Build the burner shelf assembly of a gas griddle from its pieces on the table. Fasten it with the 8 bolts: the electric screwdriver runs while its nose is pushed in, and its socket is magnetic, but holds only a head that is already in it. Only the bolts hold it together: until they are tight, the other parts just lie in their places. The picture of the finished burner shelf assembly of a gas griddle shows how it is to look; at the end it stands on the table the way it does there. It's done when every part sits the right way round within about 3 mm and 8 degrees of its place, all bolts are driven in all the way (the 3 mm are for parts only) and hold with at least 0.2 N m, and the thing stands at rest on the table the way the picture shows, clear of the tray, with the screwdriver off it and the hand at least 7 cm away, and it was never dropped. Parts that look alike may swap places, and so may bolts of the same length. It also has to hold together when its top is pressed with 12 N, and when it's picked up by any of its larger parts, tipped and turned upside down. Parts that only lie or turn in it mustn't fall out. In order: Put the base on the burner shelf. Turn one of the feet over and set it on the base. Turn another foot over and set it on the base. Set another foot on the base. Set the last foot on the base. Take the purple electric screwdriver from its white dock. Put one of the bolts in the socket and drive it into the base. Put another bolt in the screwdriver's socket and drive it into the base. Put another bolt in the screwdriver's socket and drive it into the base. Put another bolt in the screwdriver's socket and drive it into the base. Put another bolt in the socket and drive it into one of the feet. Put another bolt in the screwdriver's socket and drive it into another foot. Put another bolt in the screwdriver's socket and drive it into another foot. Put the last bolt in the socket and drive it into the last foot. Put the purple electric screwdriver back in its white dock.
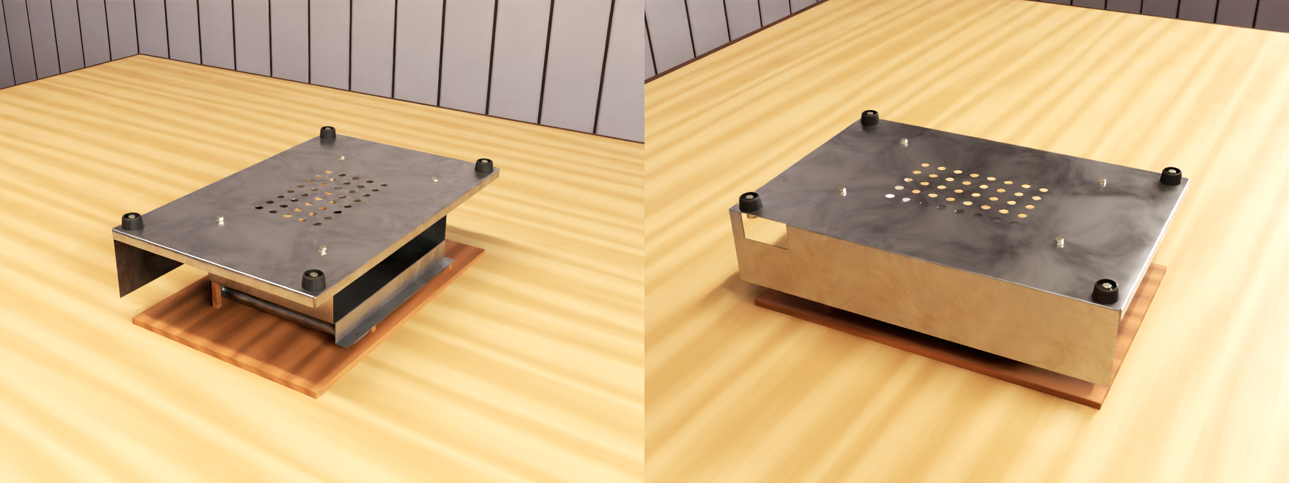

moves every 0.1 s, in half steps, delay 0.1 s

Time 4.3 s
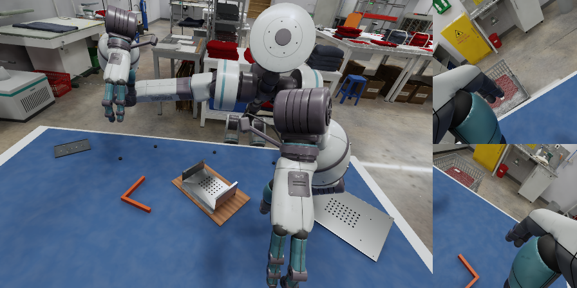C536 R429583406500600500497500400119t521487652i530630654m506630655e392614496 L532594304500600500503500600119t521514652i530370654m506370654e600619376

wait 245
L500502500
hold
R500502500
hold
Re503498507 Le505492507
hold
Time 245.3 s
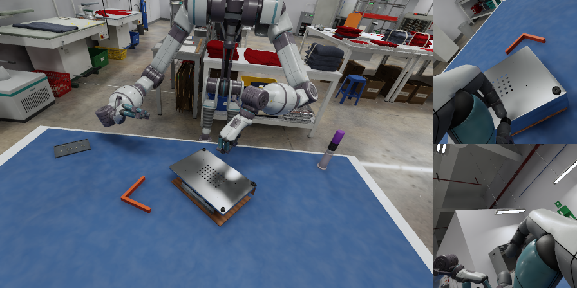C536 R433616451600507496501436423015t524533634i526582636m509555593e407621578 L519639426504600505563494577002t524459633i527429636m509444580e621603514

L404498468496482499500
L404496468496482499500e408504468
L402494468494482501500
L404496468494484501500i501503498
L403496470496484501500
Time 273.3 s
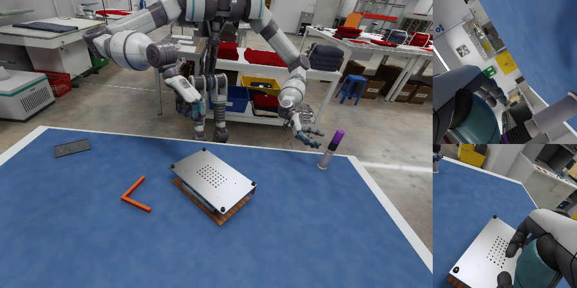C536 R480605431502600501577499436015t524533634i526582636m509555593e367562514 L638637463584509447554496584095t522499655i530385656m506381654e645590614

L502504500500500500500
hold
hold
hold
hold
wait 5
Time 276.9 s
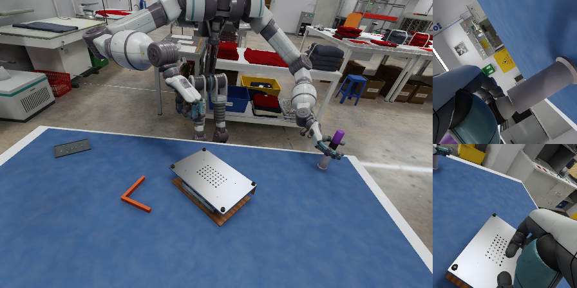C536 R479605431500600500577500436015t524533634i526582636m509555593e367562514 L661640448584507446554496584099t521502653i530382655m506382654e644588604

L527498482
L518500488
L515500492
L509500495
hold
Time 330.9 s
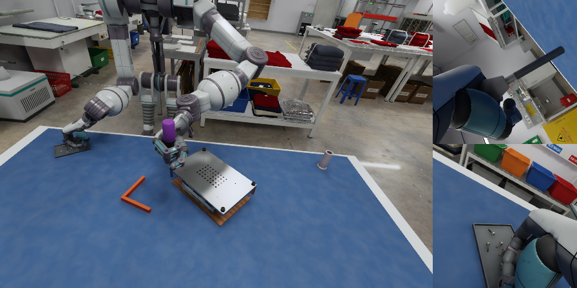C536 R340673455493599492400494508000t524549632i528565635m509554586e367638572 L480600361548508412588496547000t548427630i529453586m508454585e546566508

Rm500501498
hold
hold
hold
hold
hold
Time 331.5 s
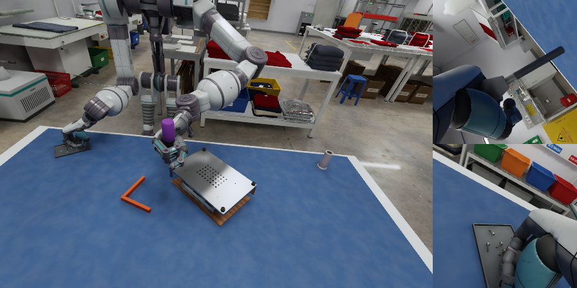C536 R340673455493599492400494508000t524549632i528565635m509555583e367638572 L479600361548508412588496547000t548427630i529453586m508454585e546566508

hold
hold
hold
hold
hold
hold
hold
Li501490485
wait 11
L500498500500500500500i501491484
R500498500e490500499 L495486503
R500490500e478500497 L491472505
R500474500e467500493 L487452508
R500458500 L484444512
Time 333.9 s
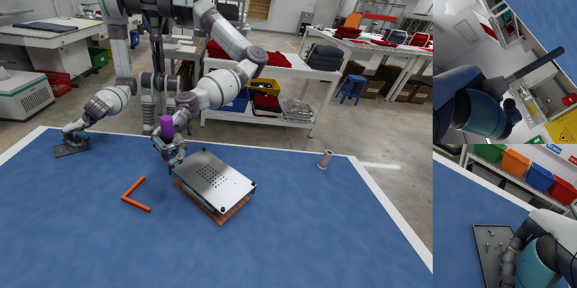C536 R340673455493599492400494508000t524549632i528565635m509555583e365638572 L478597362547507412588496547000t548427630i529453586m508454585e546565508

R513438492492488497500e482502499 L482434514
R533424483487474494500 L482430514
R548424477479462493500 L482426514
R557428470475456490500e470502528 L480426513
R559434468471452488500e422500521 L480426513
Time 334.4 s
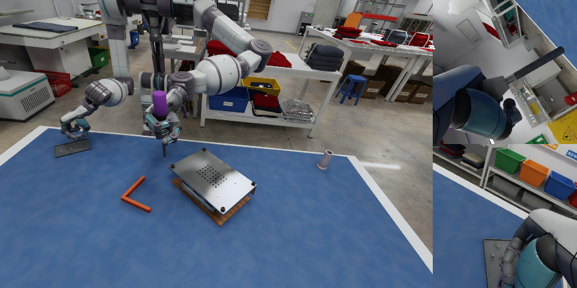C536 R348655450500598480401497488000t524549632i528565635m509555583e360638573 L474579365548507412588496547000t548427630i529453586m508454585e549557506

R559436466469450487500e395496515 L480426513
R559444470470450484500e411494517 L478430513
R559446468471452480500t501503499 L476424513
R558452466471452478500 L480424513e500456488
R557458468471454476500 L482430514
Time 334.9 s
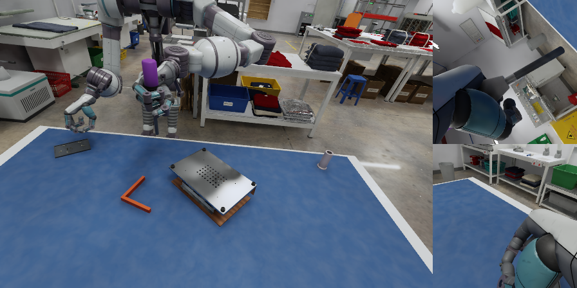C536 R363640442522590462413501451000t524549632i528564635m509555583e341637577 L468561368547507412588496547000t548427630i529453586m508454585e550548504

R556458466470454473500 L473432518
R554462465472454472500e433486502 L462442525502498502500
R552466463474454470500 L451458533502496500500
R552468461477452466500 L444470538502494500500i502491484
R554474461481452465500 L439484542502492500500e470498469
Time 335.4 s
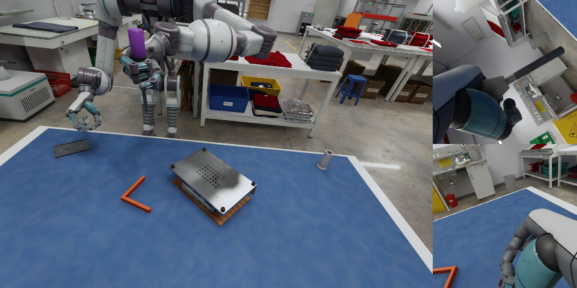C536 R381628432560570461444501417000t524549633i528564635m509555583e327634576 L459545375549507413587496549000t548427630i529453586m508454585e549541500

R554476461483454463500 L439490542502492502500
R550478461487456464500 L440494540502494502500
R546482460489458466500 L444494538502494502500
R542486462491462466500 L448496535502494500500i501491484
R540492463496466469500e472464425 L453502532502494500500e464504472
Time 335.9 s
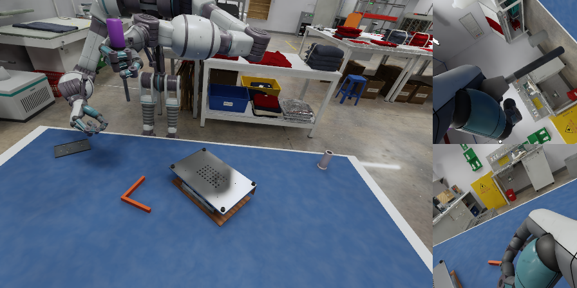C536 R397622423588545484481502402000t524549633i528564635m509555583e308625561 L444543385553507416585496553000t548427630i530453586m508454585e540543493

R540494463498466469500 L455506530
R548496461500464470500e541492423 L461508529500496502500
R551496457503462468500 L466514523
R554496459505460466500 L473520518
R552496461505462468500 L478520515
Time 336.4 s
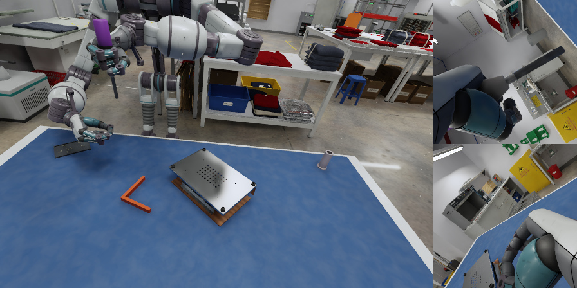C536 R410620415597518515515503401000t524549632i528564635m509555583e312620542 L433546392556507417583497556000t548427630i529453586m508454585e532546487

R545496466502470474500 L484518512
R536498475501476480500 L487514508
R522498487501486490500 L491506507
hold
hold
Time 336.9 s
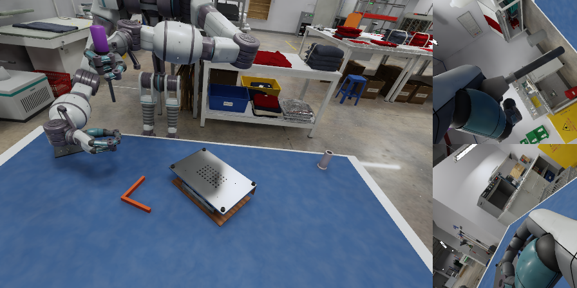C536 R419618409593500537537500407000t524549632i528564635m509555583e332617524 L430550394556507417583497556000t548427630i529453586m508454585e529549486

R498500502500500500500 L500500502
hold
hold
hold
hold
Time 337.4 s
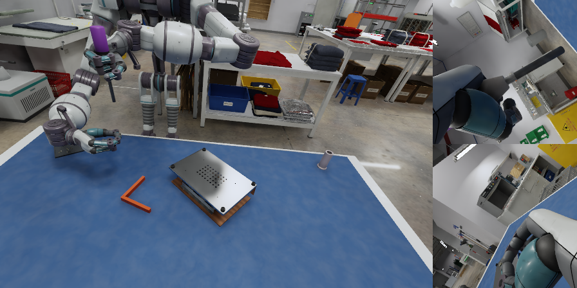C536 R419618409593500537537500407000t524549632i528564635m509555583e332617524 L430550394556507417583497556000t548427630i529453586m508454585e529549486

hold
hold
hold
L500498500
hold
hold
hold
Li501491484m501490487
hold
hold
hold
hold
hold
hold
hold
Lm500490487
hold
hold
hold
hold
hold
hold
hold
hold
hold
hold
hold
hold
hold
Li501491483
Lm500490487
hold
hold
hold
hold
hold
Li501491484
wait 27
Lm500489487
hold
hold
hold
hold
hold
hold
hold
hold
L500502502
L500520502
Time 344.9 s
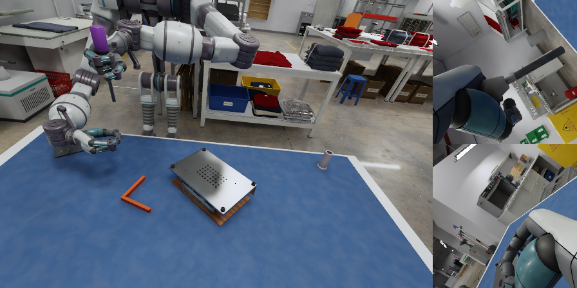C536 R419618409593500537537501407000t524549632i528564635m509555583e332617524 L430550394556507417583497556000t548427630i529453586m507454585e529549486

L502544500502500502500e501516506
L502576500503500505500
L502594500
L502600502501500504500e498546516
L501586504
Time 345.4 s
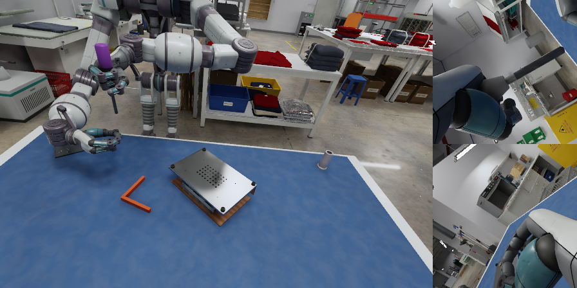C536 R419618409593500537537501407000t524549632i528564635m509555583e332617524 L430561394556509418583497556000t548427630i529453586m507454585e529556489

L499558504
L500536502502500502500
L500512500i502490484
hold
hold
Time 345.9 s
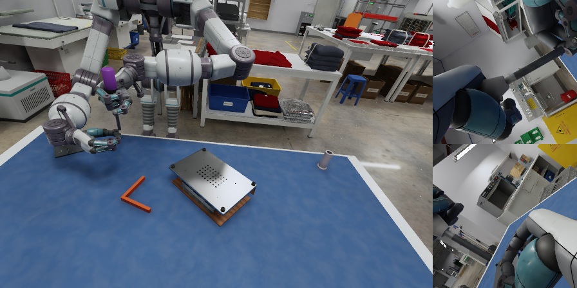C536 R419618409593501537537500407000t524549632i528564635m509555583e332617524 L430579395556509418583499556000t548427630i529453586m508454585e528563491

hold
hold
L500498502
hold
hold
hold
hold
hold
Li501490484
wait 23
Lm501489487
hold
hold
Li501490485
hold
hold
hold
hold
Lm500490487
hold
hold
hold
Li502491484
hold
hold
hold
hold
hold
hold
Li501491484
hold
hold
hold
hold
hold
hold
hold
Lm500489487
hold
hold
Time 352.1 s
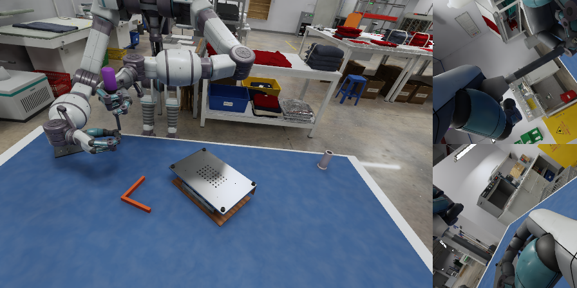C536 R419618409593500537537501407000t524549632i528564635m509555583e332617524 L430579395556509418583499556000t548427630i529453586m508454585e528563491

hold
hold
hold
hold
hold
hold
hold
hold
hold
hold
hold
Li501491484
hold
hold
hold
hold
hold
hold
hold
hold
Lm500490487
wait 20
R500500500502498500500 L500500500
R500500500511494506500 L496504499502506502500
R498498502520490513500 L492510499502510502500
R498498502524488518500 L494510499
R498500502522490515500 L498510500
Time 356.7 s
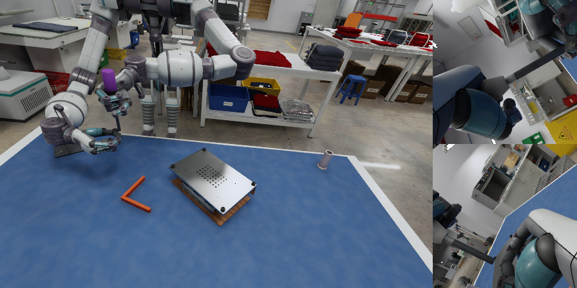C536 R419618410591502541541512410000t524549632i528564635m509555583e329615521 L429580394553509416585499553000t548427630i529453586m508454585e529563492

R498500502513494510500
R498500502
hold
R502498500500500500500
hold
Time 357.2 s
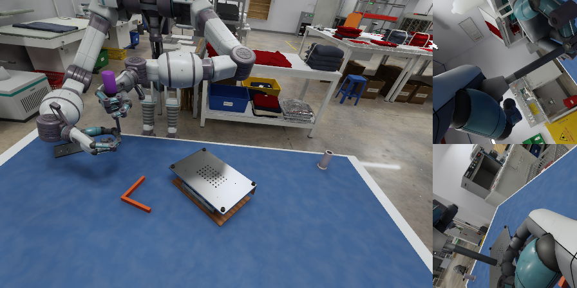C536 R418618410589504545543521412000t524549632i528564635m509555583e326611518 L429581394552509415585499553000t548427630i529453586m508454585e529564492

hold
hold
hold
hold
hold
hold
hold
hold
hold
hold
Li501491483
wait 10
Li502491484
hold
hold
hold
Li501491484
hold
hold
hold
hold
hold
hold
hold
hold
Lm501489487
hold
hold
hold
hold
hold
hold
hold
Lm500490487
hold
hold
hold
hold
hold
hold
Li501490484
hold
hold
hold
hold
R500496500
R500494502
R500492502
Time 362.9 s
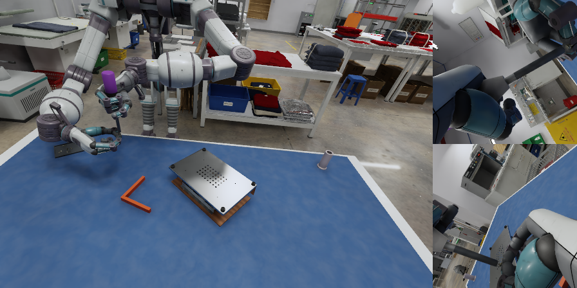C536 R419618410589504545543522412000t524549632i528564635m509555583e326611518 L429581394552509415585499552000t548427630i529453586m508454585e529564492

hold
R500496500 Lm500489487
R500496500
hold
R502498500
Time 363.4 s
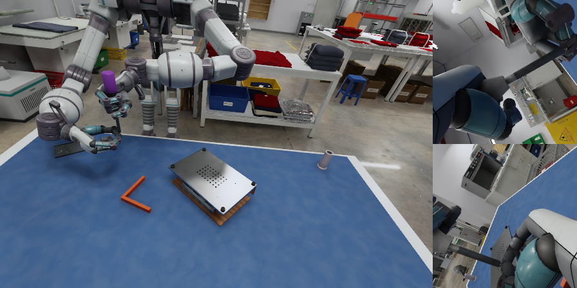C536 R419617410589504545543522412000t524549632i528564635m509555583e325611518 L429581394552509415585499553000t548427630i529453586m508454585e529564492

hold
R500498502
hold
hold
R498500500
hold
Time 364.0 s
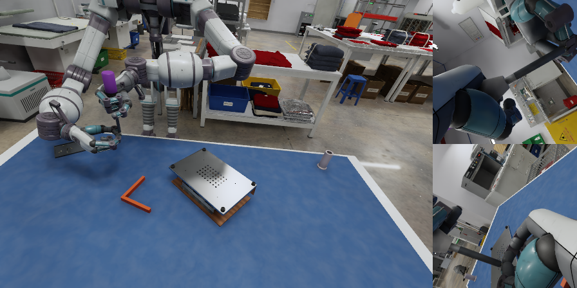C536 R419616410589504545543521412000t524549632i528564635m509555583e325611518 L429581394552509415585499552000t548427630i529453586m508454585e529564492

R498498498
R500498498
R502498500
R504500501
R502500502
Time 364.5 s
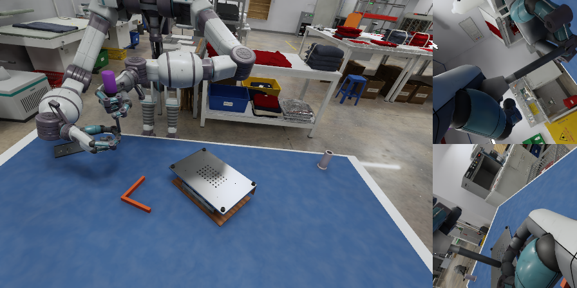C536 R418616410589504545543521412000t524549633i528564635m509555583e325611518 L429581394552509415585499553000t548427630i529453586m508454585e529564492

hold
R499498504
R500498502
hold
R500498498
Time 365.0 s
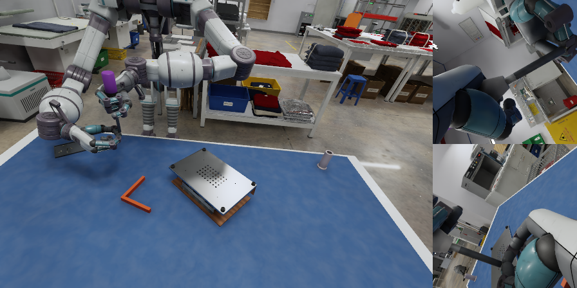C536 R419616410589504545543521412000t524549633i528564635m509555583e325611518 L429581394552509415585499552000t548427630i529453586m508454585e530564492

hold
R500498500 Li502490485
hold
hold
hold
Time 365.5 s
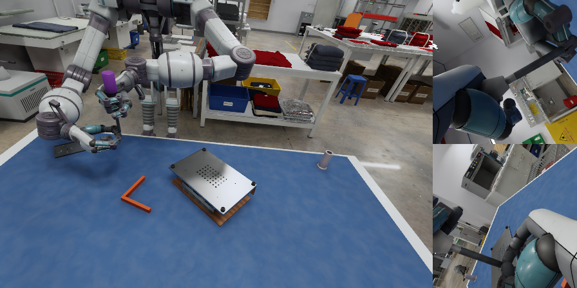C536 R419616410589504545543522412000t524549633i528564635m509555583e325611518 L429581394552509415585499552000t548427630i529453586m508454585e529564492

R500502500
hold
hold
hold
hold
hold
hold
Lm500490487
Li501491484
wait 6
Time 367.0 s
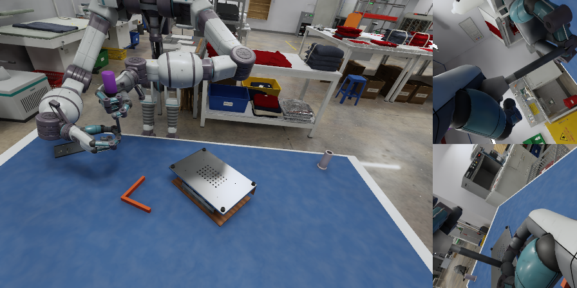C536 R419616410589504545543521412000t524549633i528564635m509555583e325611518 L429581394552509415585499552000t548427630i529453586m508454585e529564492

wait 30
R500502500t500501499i500499499
Rt500501500i500499500
Rt500499500i500501500
hold
Rt500498500i500502500
Rt500498500i500502500
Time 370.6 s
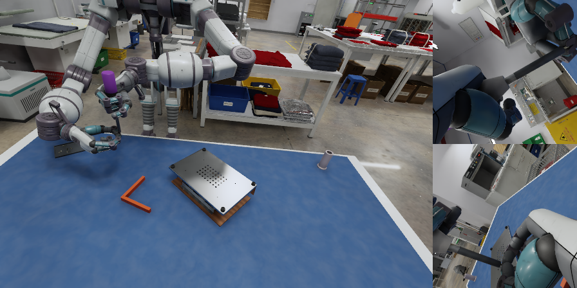C536 R419617410589504545543522412000t524548633i528565635m509555583e325611518 L429581394552509415585499553000t548427630i529453586m508454585e529564492

Rt500495500i499506500m500500502
Ri499507500m500499506
Rm500500507
Rm500500506
R500500502m500500504 L500494500
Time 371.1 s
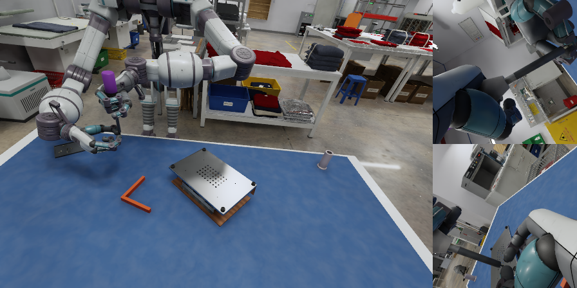C536 R419617410589504545543522412000t524543633i527572635m509554588e325611518 L429581394552509415585499552000t548427630i529453586m508454585e529564492

R500504502 L500486500
R498510502 L504476499e507480497
R496512501498498502500 L513468496
R485510506493496505500 L534466487
R470506512485494508500 L562472477
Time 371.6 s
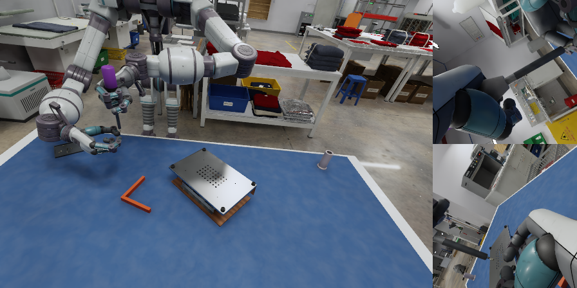C536 R418618410589505546544521413001t524543633i527573635m509554592e326611518 L431576394552509415585499552000t548427630i529453586m508454585e531561492

R447500519476492515500 L585484468502498500500e555470528
R426490524467488521500 L596504465502494500500
R411490529459486528500e422472511 L596528465502492500500
R402496532459484530500 L592538467502492502500
R402502532463484533500 L592540467500492502500e534498531
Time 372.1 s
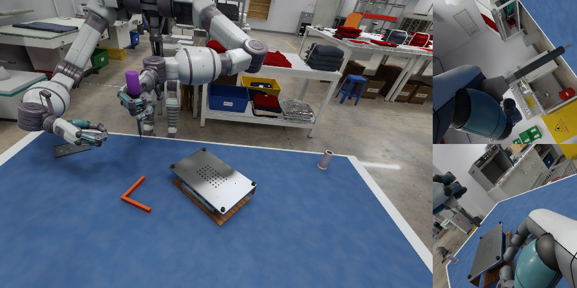C536 R400619416581533548550505413001t524543633i527573635m509554592e313608520 L454577385556509418583499556000t548427630i529453586m508454585e542556499

R404512535471484534500 L593544469502490500500
R408518535472486536500 L593542469502490500500
R408520533474488537500 L591540469502492502500
R408526533474488537500 L591542469502492502500e521500523
R410534533475488535500 L592544467502492500500
